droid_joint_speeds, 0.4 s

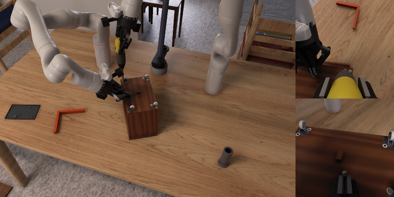R joints -17 63 -68 79 8 71 92, 447 -21 208, -48 57 -67, 77 64 0, 2. L joints 17 19 -51 80 19 70 165, 364 -71 383, 18 -25 -95, -80 -60 1, 37. Camera 1150 309 967, -67 -22 -71, -32 95 1

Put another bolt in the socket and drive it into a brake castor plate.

[-0.03, 0.04, -0.04, -0.04, -0.05, 0.06, 0.04, 1.00, -0.31, -0.41, 0.06, 0.19, -0.22, -0.19, -0.26, 0.70]
